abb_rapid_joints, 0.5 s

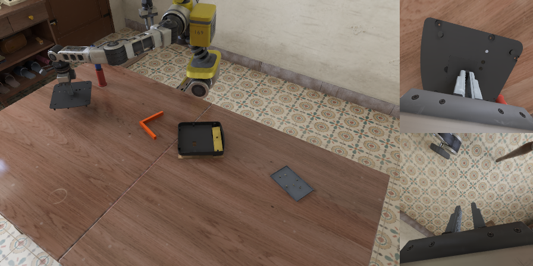R joints 110 70 -120 123 -90 78 99, 352 -290 856, -1 0 -100, 74 68 -1, 23. L joints 95 64 -104 70 -84 81 30, 486 474 856, 1 -1 -100, 42 -91 2, 7. Torso joints 344. Base. Camera -387 1496 1748, 15 -70 -70, -97 -22 1
T_ROB_R: MoveAbsJ [110.0,70.4,-119.8,123.4,-89.9,77.9,98.8], vmax, fine, tool0;
T_ROB_R: g_MoveTo 23.0;
T_ROB_L: MoveAbsJ [94.8,64.1,-104.0,69.7,-84.1,80.7,29.5], vmax, fine, tool0;
T_ROB_L: g_MoveTo 7.3;
Set_torso [343.9];
Set_base [0.0,0.0,0.0];

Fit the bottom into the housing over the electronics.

T_ROB_R: MoveAbsJ [110.0,70.5,-119.8,123.4,-90.0,77.9,98.7], vmax, fine, tool0;
T_ROB_L: MoveAbsJ [98.5,66.7,-103.1,79.3,-86.1,84.8,35.1], vmax, fine, tool0;
T_ROB_L: g_MoveTo 0.0;
